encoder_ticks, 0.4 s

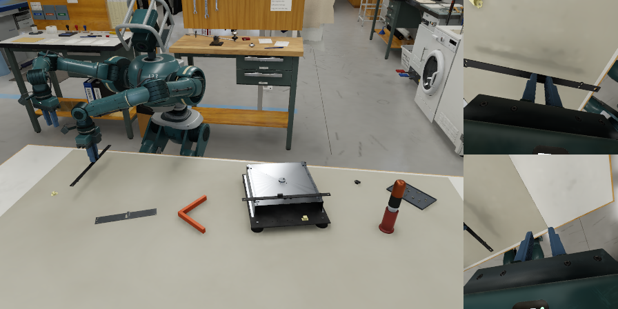R joints 118 52 -107 101 -72 93 47, 451 -258 176, 0 0 -100, 0 -100 0, 30. L joints 108 7 -112 78 -68 75 -10, 490 -10 84, 0 0 -100, -97 -26 0, 17. Torso joints 259. Base. Camera 1312 1007 822, -77 -36 -53, -41 91 -2
3392,2645,833,3202,1224,3102,2579,30,3272,2124,775,2931,1271,2904,1931,17,259,0,0,2048

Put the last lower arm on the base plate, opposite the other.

3392,2645,833,3202,1224,3102,2580,30,3299,2143,789,2990,1283,2912,1968,0,259,0,0,2048
